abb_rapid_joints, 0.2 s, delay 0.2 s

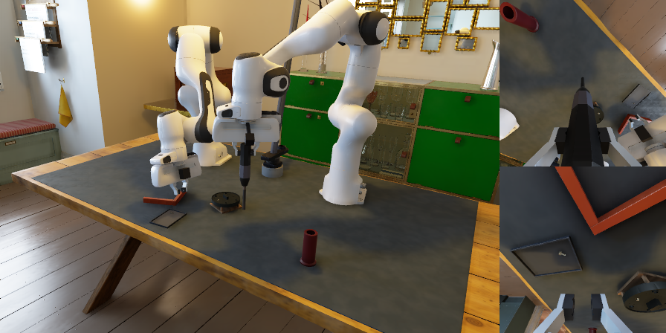R joints 30 22 2 134 34 15 -83, 529 -86 86, 8 24 -97, -99 13 -5, 18. L joints 44 -6 -25 132 -3 54 62, 530 196 291, 0 -1 -100, 64 -77 1, 32. Camera 1394 772 633, -79 -51 -35, -55 83 3
T_ROB_R: MoveAbsJ [30.2,22.2,1.7,133.6,33.8,15.4,-83.4], vmax, fine, tool0;
T_ROB_R: g_MoveTo 18.3;
T_ROB_L: MoveAbsJ [44.4,-6.4,-24.7,131.7,-3.1,54.2,61.5], vmax, fine, tool0;
T_ROB_L: g_MoveTo 31.9;

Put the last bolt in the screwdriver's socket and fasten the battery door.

T_ROB_R: MoveAbsJ [33.5,25.0,-5.1,126.8,13.7,25.3,-98.7], vmax, fine, tool0;
T_ROB_R: g_MoveTo 14.3;
T_ROB_L: MoveAbsJ [44.4,-6.4,-24.8,131.5,-2.9,54.5,61.4], vmax, fine, tool0;
T_ROB_L: g_MoveTo 0.0;
